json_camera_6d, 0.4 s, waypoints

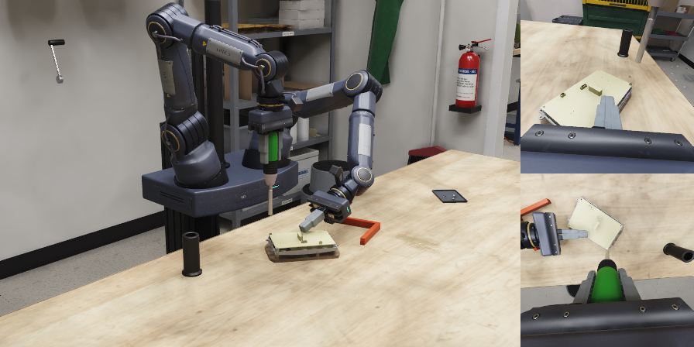R 26 -41 1571, 0 96 28, -69 21 -70, 35. L 115 138 1636, -70 53 -48, -66 -22 72, 0. Base. Camera 644, 0 -96 -28
{"right": {"position": [0.026, -0.041, 1.571], "rotation": [0.725, 0.192, -0.661, -0.688, 0.207, -0.695], "gripper": 0.035}, "left": {"position": [0.115, 0.138, 1.636], "rotation": [-0.272, -0.821, -0.502, -0.663, -0.218, 0.716], "gripper": 0.000}, "base": [0.000, 0.000, 0.000]}

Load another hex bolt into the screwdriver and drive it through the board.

{"right": {"position": [0.025, -0.054, 1.567], "rotation": [0.725, 0.193, -0.661, -0.689, 0.206, -0.695], "gripper": 0.029}, "left": {"position": [0.152, 0.101, 1.653], "rotation": [-0.240, -0.732, -0.638, -0.726, -0.301, 0.619], "gripper": 0.000}, "base": [0.000, 0.000, 0.000]}
